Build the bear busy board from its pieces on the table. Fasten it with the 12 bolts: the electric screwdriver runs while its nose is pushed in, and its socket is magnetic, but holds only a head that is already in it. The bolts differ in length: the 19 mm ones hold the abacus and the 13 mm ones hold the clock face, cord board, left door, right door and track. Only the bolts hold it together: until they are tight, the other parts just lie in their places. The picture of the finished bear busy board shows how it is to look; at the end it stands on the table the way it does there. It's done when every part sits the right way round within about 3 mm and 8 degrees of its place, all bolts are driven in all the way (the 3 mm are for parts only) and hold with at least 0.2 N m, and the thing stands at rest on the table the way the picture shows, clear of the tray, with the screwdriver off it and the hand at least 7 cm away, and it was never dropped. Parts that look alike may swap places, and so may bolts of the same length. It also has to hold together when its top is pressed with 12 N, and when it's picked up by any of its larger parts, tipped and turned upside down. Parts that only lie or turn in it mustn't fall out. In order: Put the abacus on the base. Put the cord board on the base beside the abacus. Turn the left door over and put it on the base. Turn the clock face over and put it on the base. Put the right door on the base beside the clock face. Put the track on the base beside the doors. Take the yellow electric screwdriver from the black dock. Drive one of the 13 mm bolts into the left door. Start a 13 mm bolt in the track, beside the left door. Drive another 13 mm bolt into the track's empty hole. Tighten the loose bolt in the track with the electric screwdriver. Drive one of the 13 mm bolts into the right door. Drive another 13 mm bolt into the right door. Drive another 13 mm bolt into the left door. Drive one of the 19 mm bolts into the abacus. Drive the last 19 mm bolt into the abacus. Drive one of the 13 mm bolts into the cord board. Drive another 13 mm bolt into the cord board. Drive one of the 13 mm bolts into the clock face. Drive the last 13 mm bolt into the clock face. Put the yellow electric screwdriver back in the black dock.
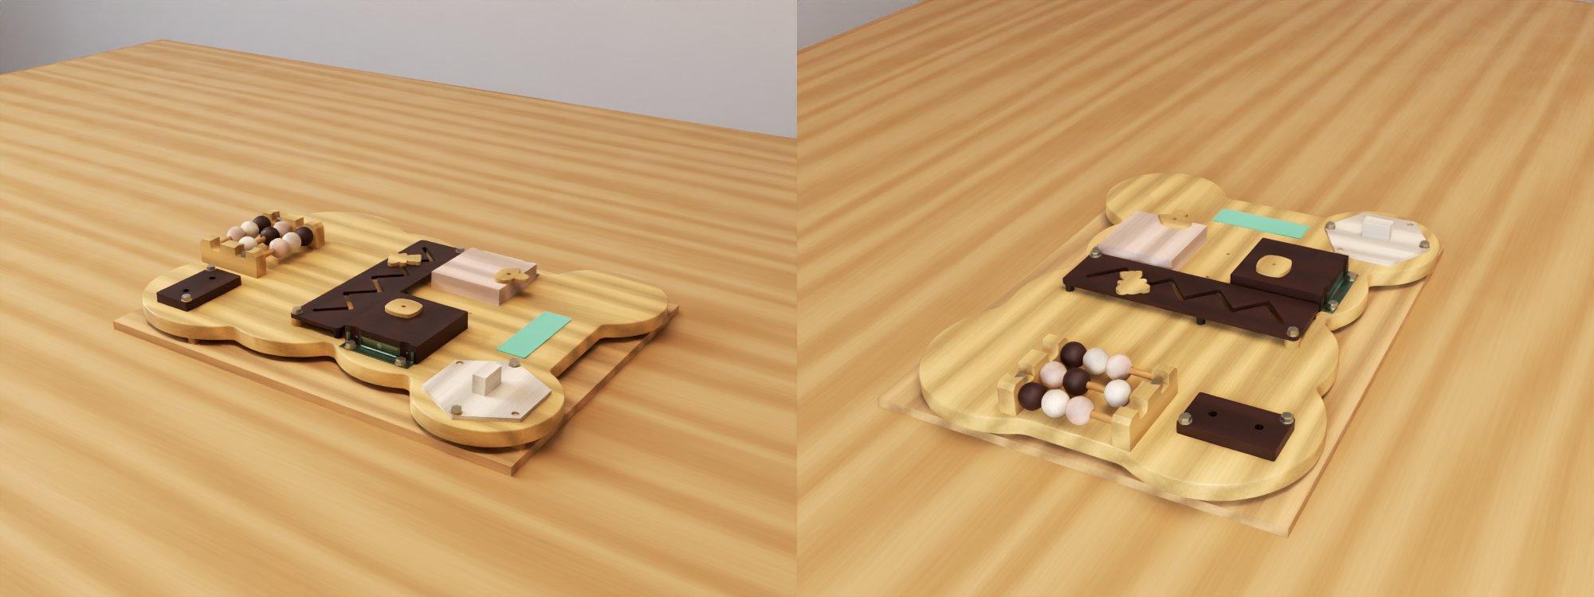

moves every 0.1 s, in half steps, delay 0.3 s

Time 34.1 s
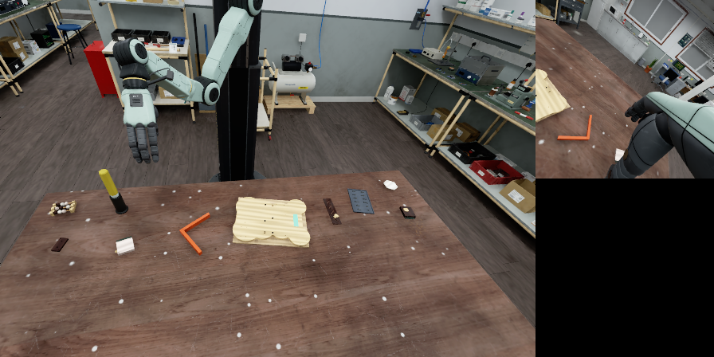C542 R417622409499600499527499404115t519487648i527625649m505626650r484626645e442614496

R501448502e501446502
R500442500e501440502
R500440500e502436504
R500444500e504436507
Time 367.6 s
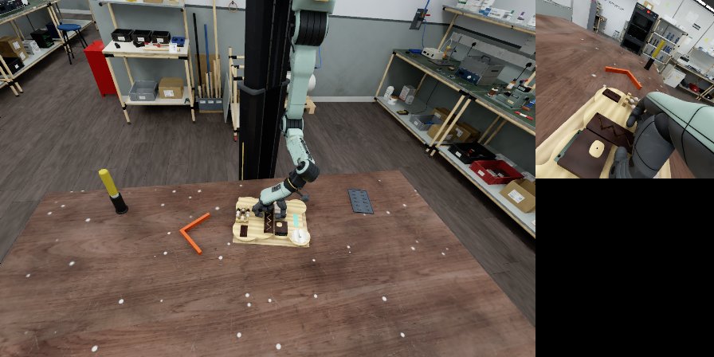C542 R516703407498599484400498501027t522524629i522588631m508552589r487548580e540652505

R500464500
R500478500
hold
hold
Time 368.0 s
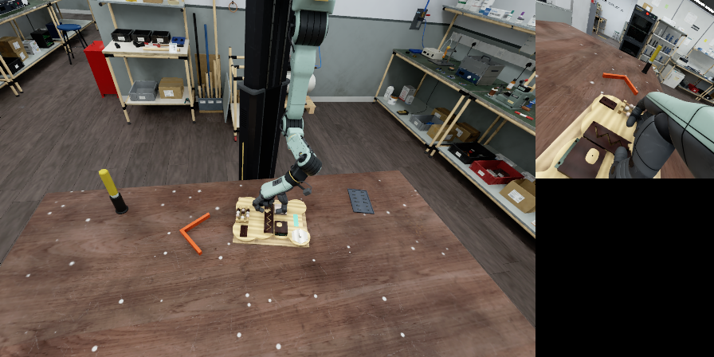C542 R516694407498599484400498501027t522524629i522588631m508552589r487548580e540652504

hold
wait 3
Rt502501500
Rt521512504i502502499m499502507r500501502
Rt548535499i504505497m498511522r499503513
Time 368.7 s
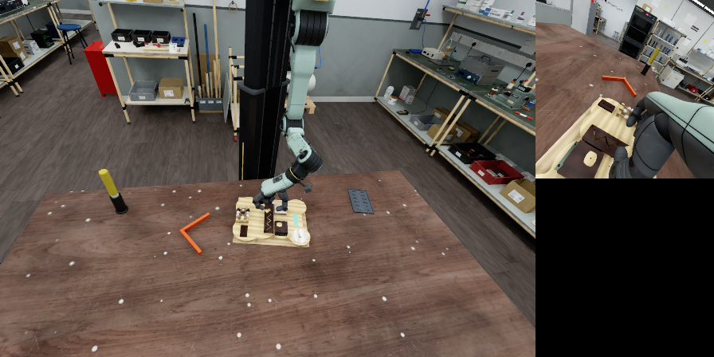C542 R516692407498599484400498501027t522524629i522588631m508552589r487548580e540652504

Rt556557484i504507496m498526533r497517529
Rt538571466i505506496m497539532r497538541
Rt511556467i504504498m499535520r497539531
Rt496534478i503502499m501522509r499526515
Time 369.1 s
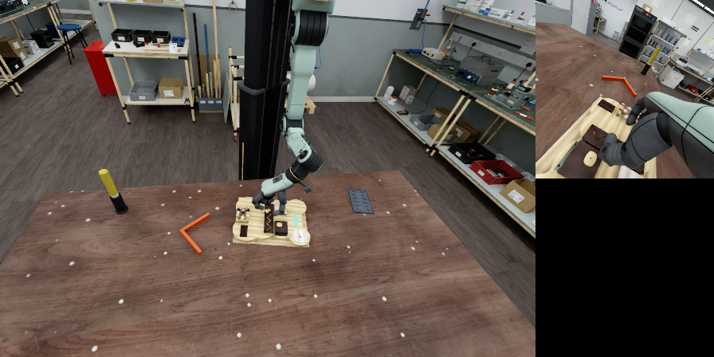C542 R516692407498599484400498501003t570556629i526593628m506563612r486552595e540652504

Rt494513491m501511503r500513504
Rt495505498
Rt496501501
Rt498501500
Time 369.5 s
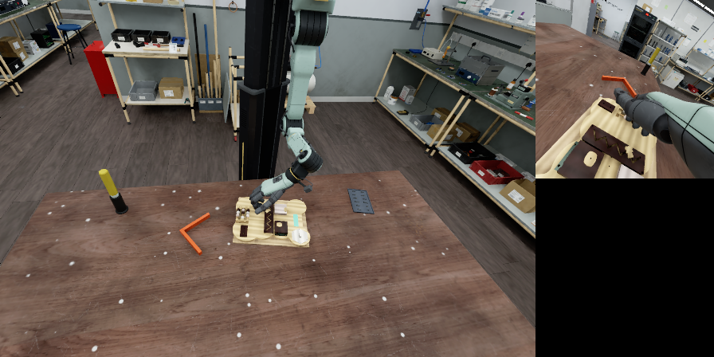C542 R516692407498599484400498501000t582613595i530597626m506599633r483591626e540652504

hold
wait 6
R493498499503498501500
R477496499507494505500
R454492496511488508500
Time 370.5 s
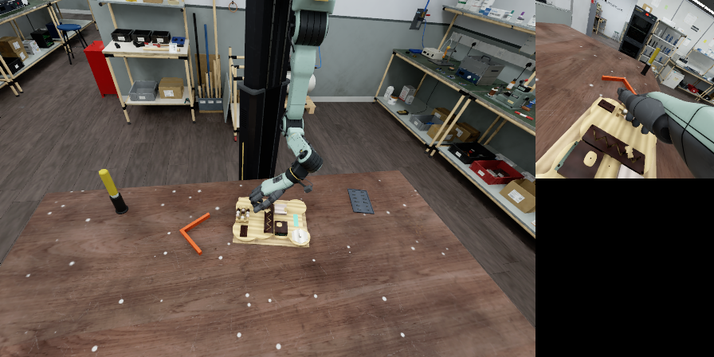C542 R516692407498599484400498501000t579614595i530597626m506601633r483594627e540652504

R432488489516484512500
R418486488520480516500
R411486487521478518500
R408486487523478517500
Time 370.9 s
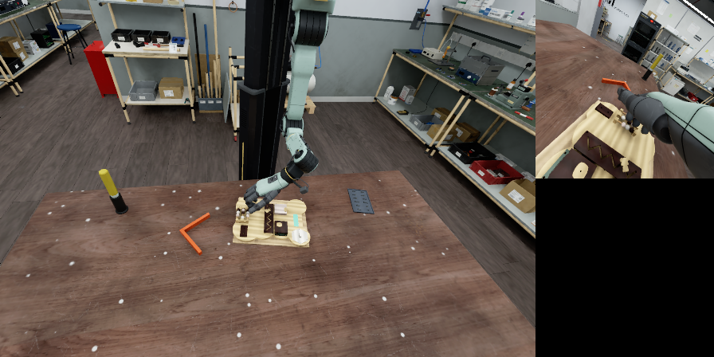C542 R507691406493599492401493492000t579614595i530597626m506601633r483594627e540652501

R408486487524476519500
R406488488522476520500
R405486486522476520500
R407486485522476520500
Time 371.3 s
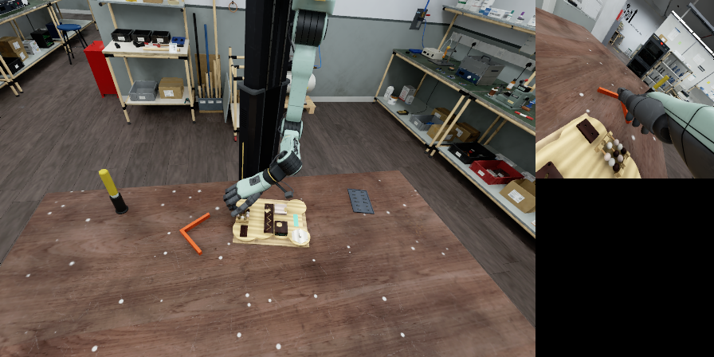C542 R486687404481598508405484472000t579614595i530597626m506601633r483594627e538651495

R409488488522476520500
R408488491522476520500
R408486494522476520500
R408484494522476520500
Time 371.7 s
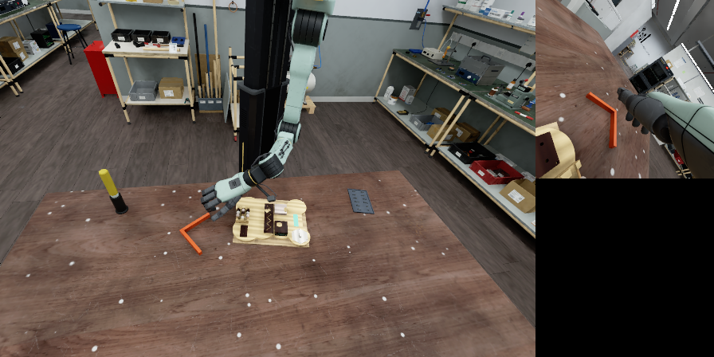C542 R464684401466592521415479452000t579614595i530597626m506601633r483594627e534650488

R409486493522476520500
R407488489522476520500
R406488488521476518500
R406488488521474518500
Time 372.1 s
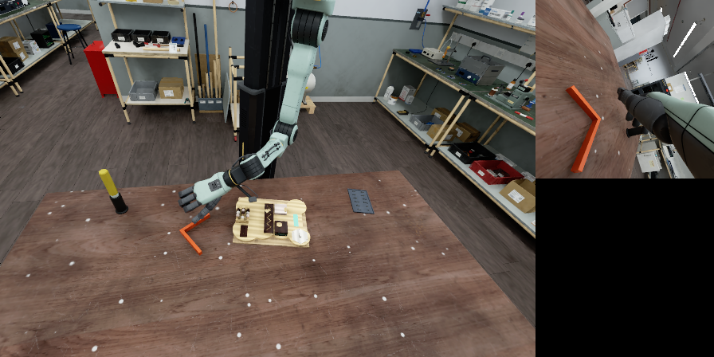C542 R443681400449581529428479434000t579614595i530597626m506601633r483594627e528649483

R406490488522474520500
R407490489522476520500
R407490492523476517500
R409490496523474517500
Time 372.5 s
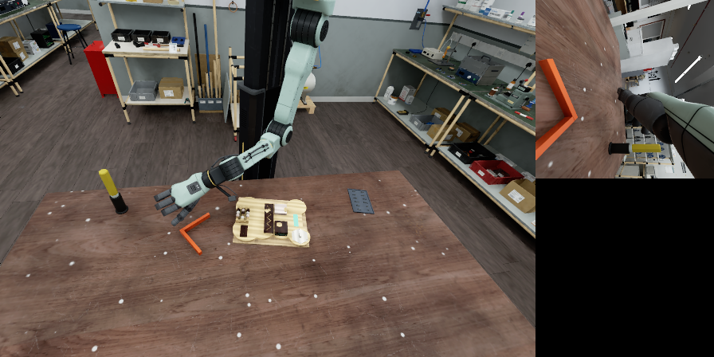C542 R421678398433567532444484418000t579614595i530597626m506601633r483594627e521646478

R411492496521474518500
R413492495521474518500
R410490495523474517500
R410490499520476516500
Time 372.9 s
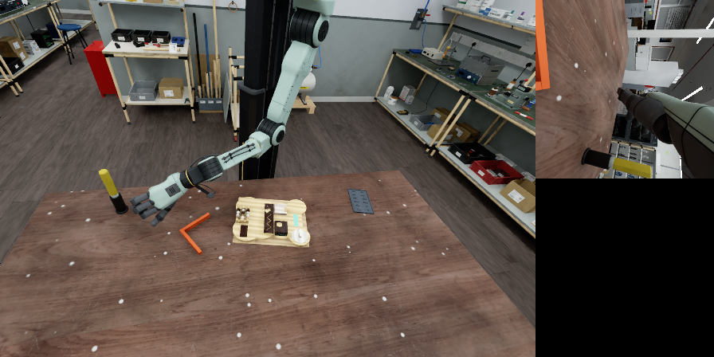C542 R400675397420552530462494408000t579614595i530597626m506601633r483594627e511642473

R416492505517480514500
R427496517512486509500
R439498531505492504500
R452502538501496502500
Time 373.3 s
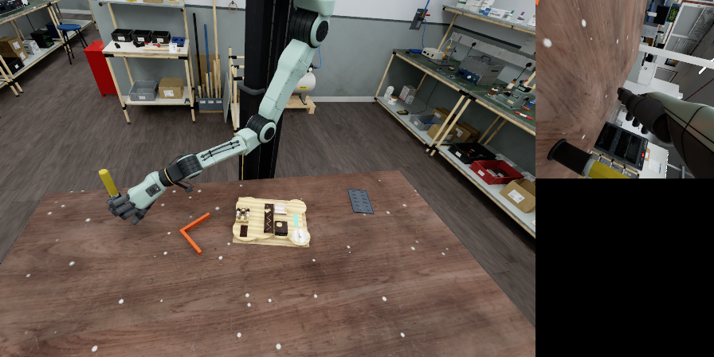C542 R380673396410537523478507403000t579614595i530597626m506601633r483594627e499636470

R465502533
R476500522
R490500510
hold
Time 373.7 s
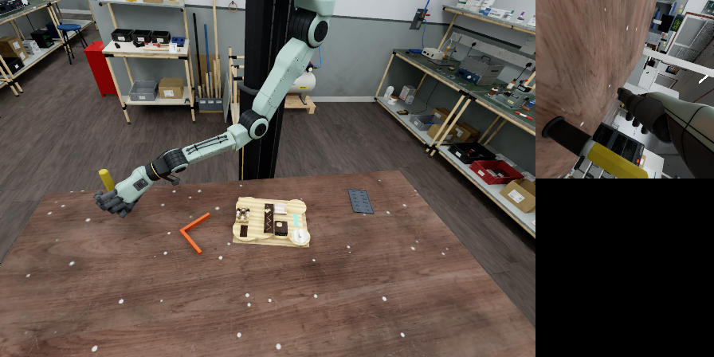C542 R369673404408534521481509402000t579614595i530597626m506601633r483594627e493633472

hold
hold
hold
hold
hold
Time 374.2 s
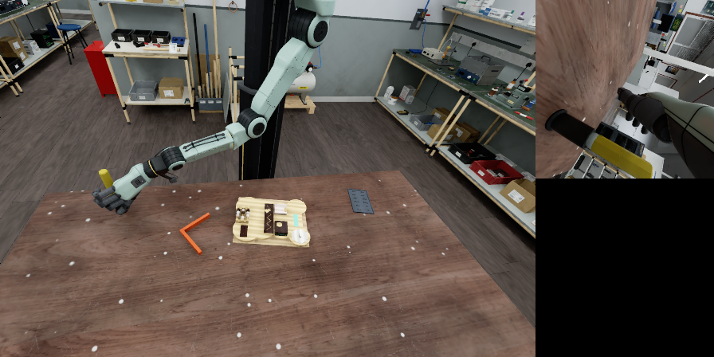C542 R368673405408534521481509402000t579614595i530597626m506601633r483594627e492633472

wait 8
R496500505
R485500515
R477498524
R472498532
R469500535
R468500533
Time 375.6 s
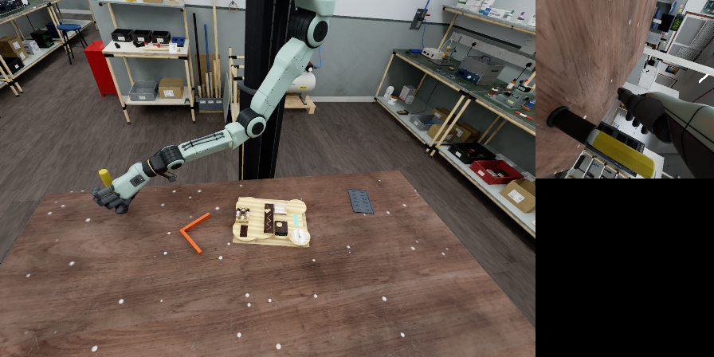C542 R365673408408534521481509402000t579614595i530597626m506601633r483594627e491633473

R472500532
R479500523
R485500518
R487498514
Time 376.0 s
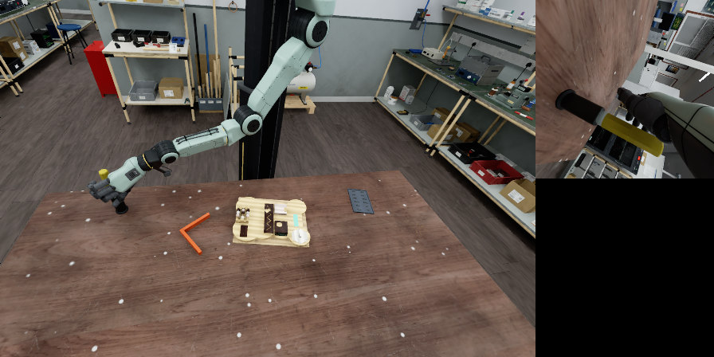C542 R358673415408534521481509402000t579614595i530597626m506601633r483594627e487631476

R489500513
R489500513
R491500512
hold
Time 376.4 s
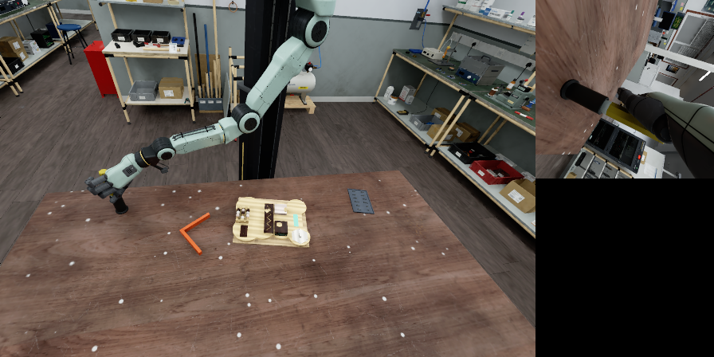C542 R355673419408534521481509402000t579614595i530597626m506601633r483594627e485630477

hold
hold
hold
hold
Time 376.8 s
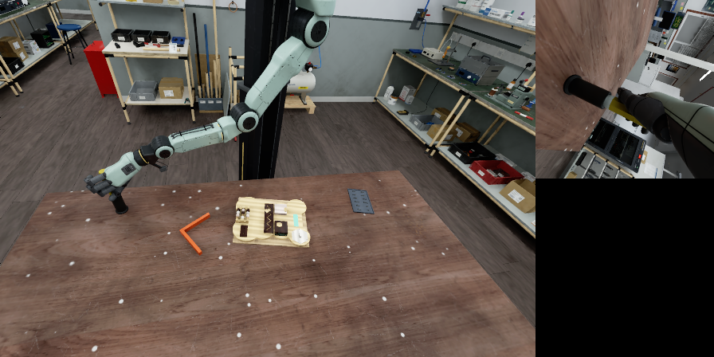C542 R353673420408534521481509402000t579614595i530597626m506601633r483594627e484630477

Ri500492496m500491496r500492496
Ri499484492m500483491r501484491
Ri499485491m500483490r501484490
Ri500486490m500485489r501486489
Ri500489489m500487488r500488488
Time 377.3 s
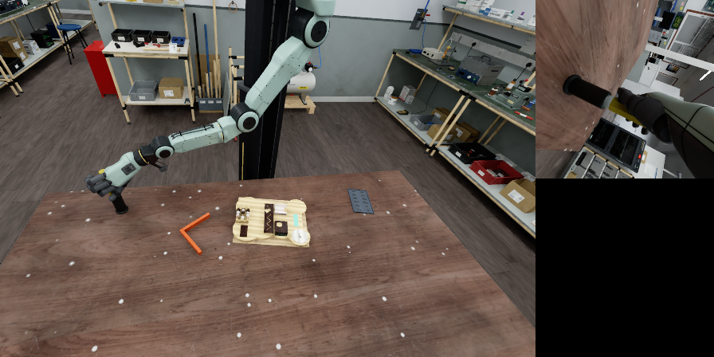C542 R353673420408534521481509402000t579614595i530589621m506592629r483586622e484630477

Ri500500501m500489487r500490488
Rm500491487r500492487
R500500500i500504504m501492487r500493487
R499502498m501492486r500492487
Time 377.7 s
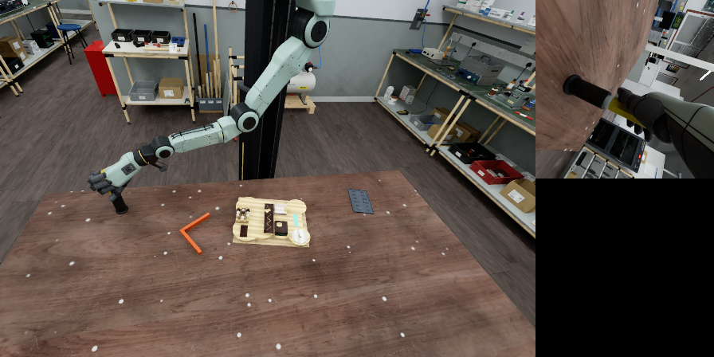C542 R353673420408534521481509402000t579615595i529575612m506573613r484568607e484630477

R496500497m500492486r500493486
R496500497i500498498m499500500r500494489
R498500496m499500500r500501500
R500500496i500497497m500500499r500501500
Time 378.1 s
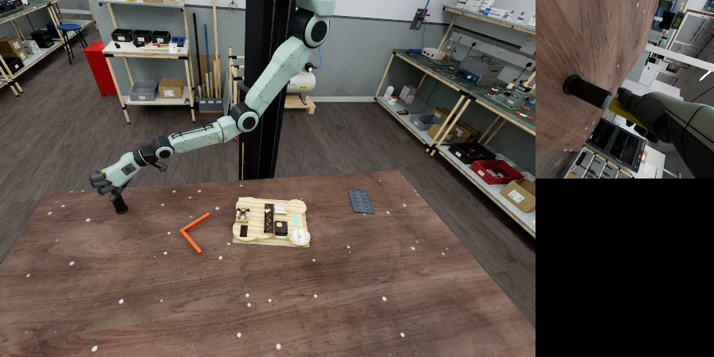C542 R353673420408534521481509402000t579615595i529579616m507563598r484558589e483629477

R498500496i500497497m501500498r500500499
Rt496502500i500496496m501499498r500500499
R499500498t494503500i500496496m500499497r500500498
R500500500i500496496
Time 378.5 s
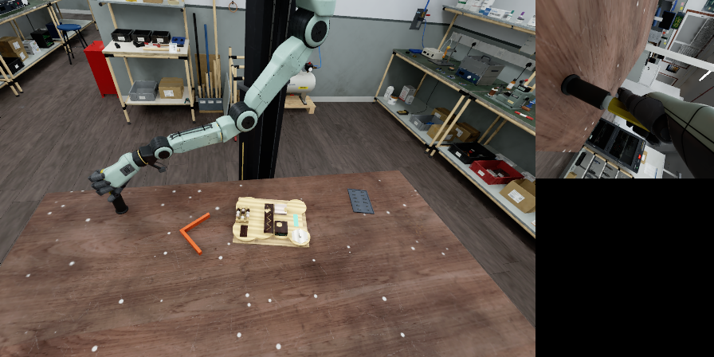C542 R352673419408534521481509402000t579615595i529576612m506562598r484557588e483628476

Rm500499497
Rt501499500m500499497r500500498
Rt504497501i500498497
Rm500499497r500500498
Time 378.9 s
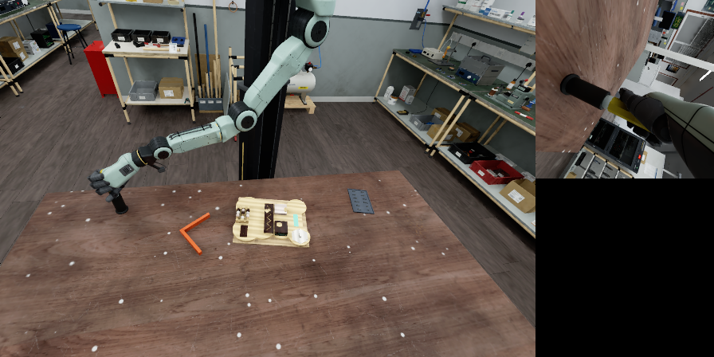C542 R352673419408534521481509402000t575617595i529572610m506561597r484556587e482628476

Rt504498501i500498498r500500498
Rm500499497
Ri500498498r500500498
Rm500499497
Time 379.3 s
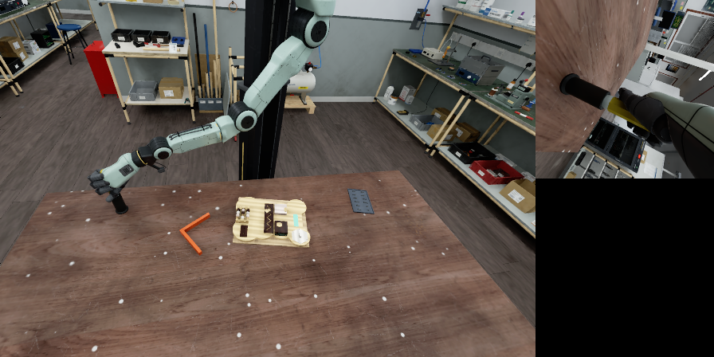C542 R352673419408534521481508402000t577615595i529572609m506560596r484556586e482628476

Ri500498497r500500498
Rm500499497r500500498
Ri500498497
Rm500499497r500500498
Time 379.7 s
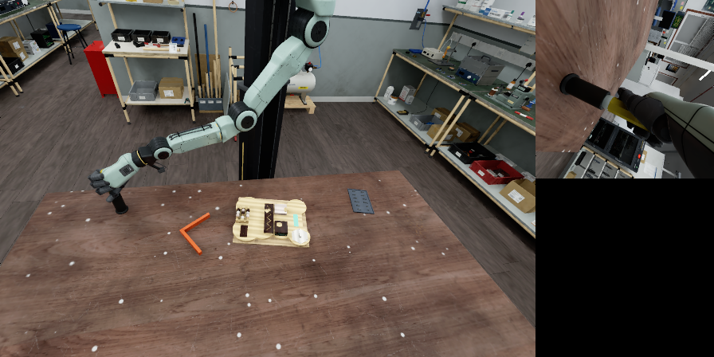C542 R352673419408534521481508402000t578615595i529571609m506559595r484555586e482628476

hold
Ri500498497m500499497r500500498
hold
Rm500499497r500500498
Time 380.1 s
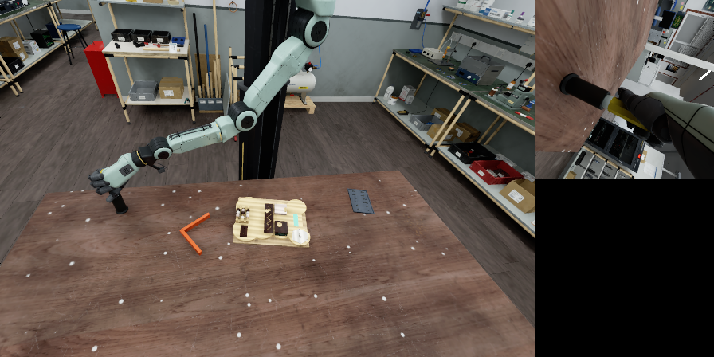C542 R352673419408534521481508402000t578615595i530570609m506558595r484554585e482628476

Ri499498497
Rm500499497r500500497
hold
Ri500498497m500499497
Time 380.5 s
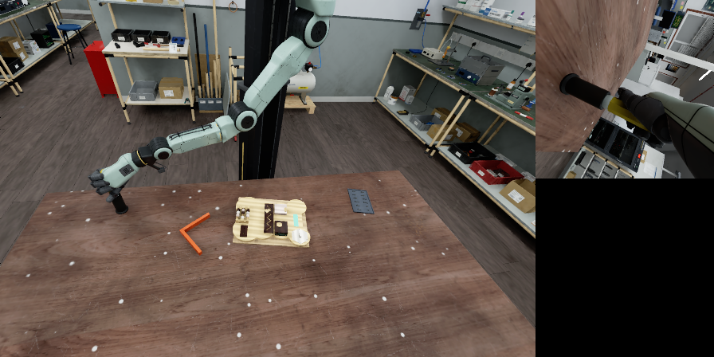C542 R352673419408534521481508402000t578615595i529569608m506557594r485553584e482628476

Rr500500497
Rm500499497
Ri501498497
Rm500499496r500500497
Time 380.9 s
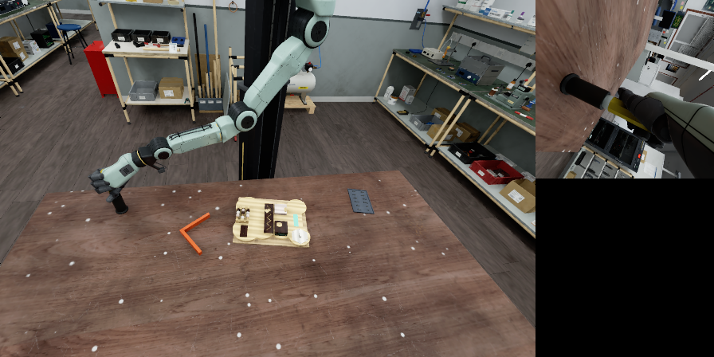C542 R352673419408534521481508402000t578615595i528568608m506556594r485552584e482628476

hold
Ri500498497
hold
Rr499500497
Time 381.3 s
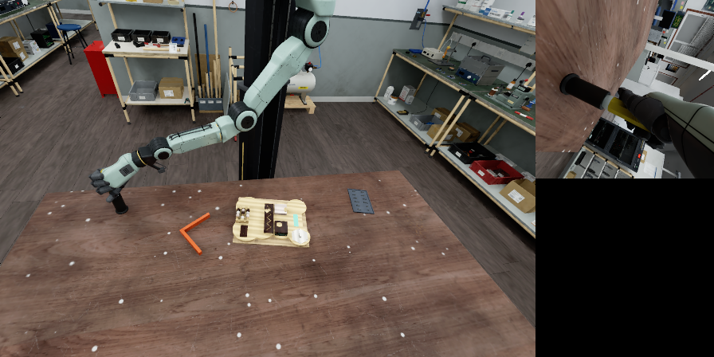C542 R352673419408534521480508402000t578616595i530568608m506555593r485551583e482628476

Ri499498497
hold
R503488501r500500497
R502474499i500498497
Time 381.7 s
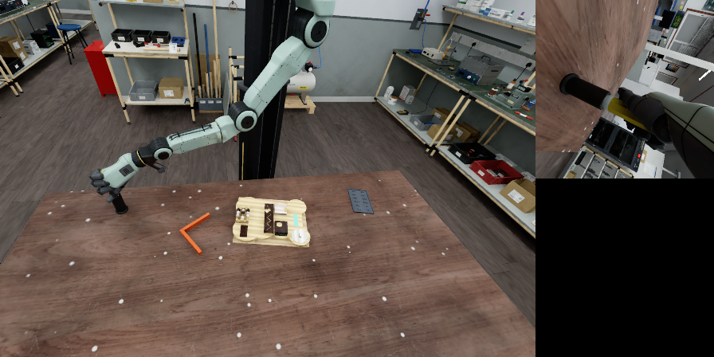C542 R352673419408534521480508402000t578616595i529567607m506555593r484551582e482628476

R502454499m500500496
R501440497i501498497m500500496
R500436496m500500496r500500497
R497434495i500498497m500500496
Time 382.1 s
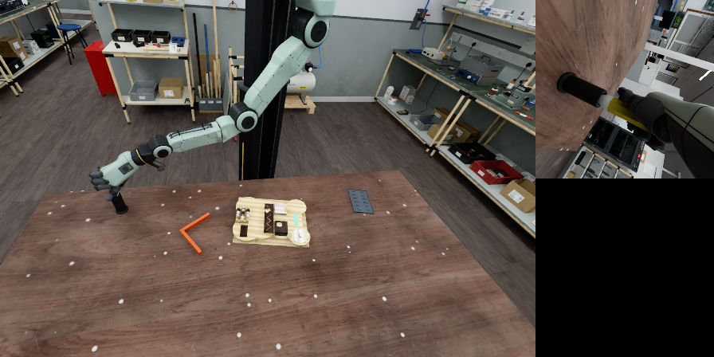C542 R352668419408534521481509402000t579615595i528566607m507554592r484550581e483629477

R498432496m500500496
R500434500m500500496r500501497
R501438502i499498497m500500496
R500438500
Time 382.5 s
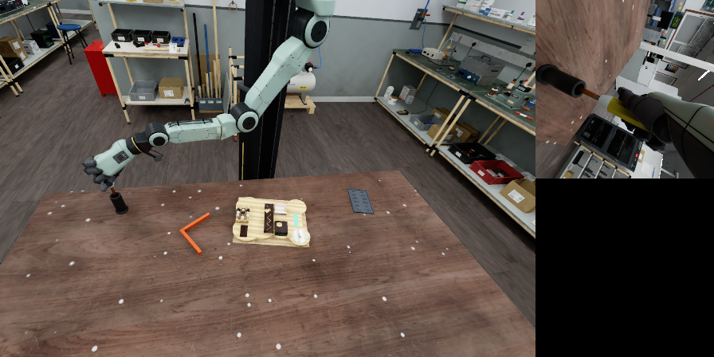C542 R352654418408534521481509402000t579615595i530564606m507553591r485549581e484629476

R497446499m500500496r499501497
R497462499i500498497
R498478501
Ri500498497m500500496r500501497
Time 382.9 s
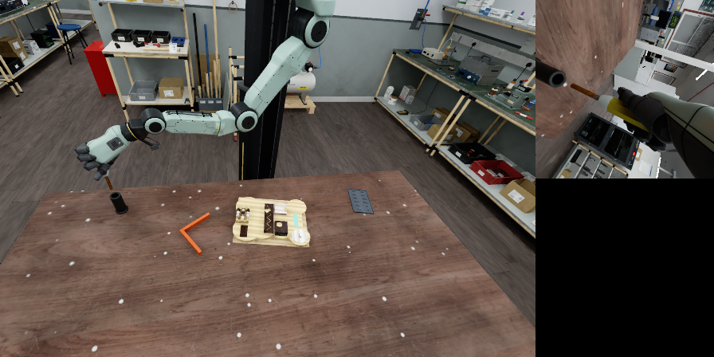C542 R352641418408534521481509402000t579615595i529563606m507552590r485549580e482628476

hold
Ri500498497r500501497
Rm500500496r500501497
R502498499499500498500
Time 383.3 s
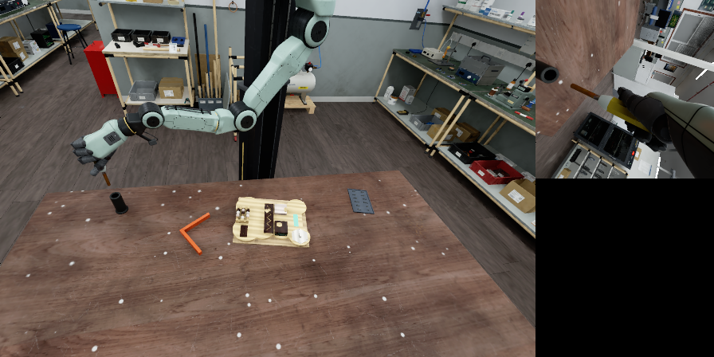C542 R351638418408534521481509402000t579615595i529562605m507551590r485548579e482628476

Ri500498497r500501497
R503496496m500500496 B496500506
R514498483499496498500r499501497 B488500517
R527498462499492498500i500498497m500500496r499501497 B479499531
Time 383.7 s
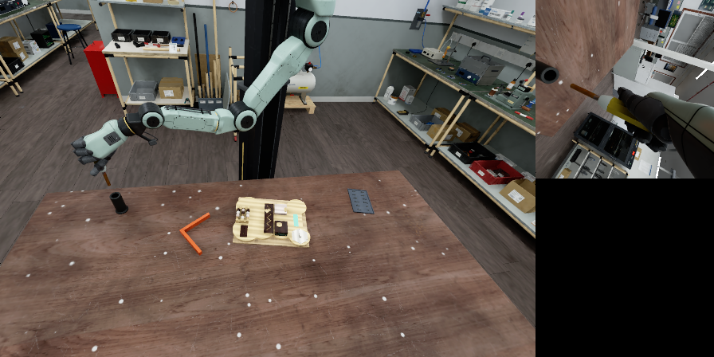C542 R352638418408534521481509402000t579615595i529561605m507550589r485547579e482628475

R537500450499492498500m499501495 B471499543
R541500450500492500500r500501496 B466498550
R538500461500492500500i500498496m500501495 B463498554
R527498474499494498500 B463498553
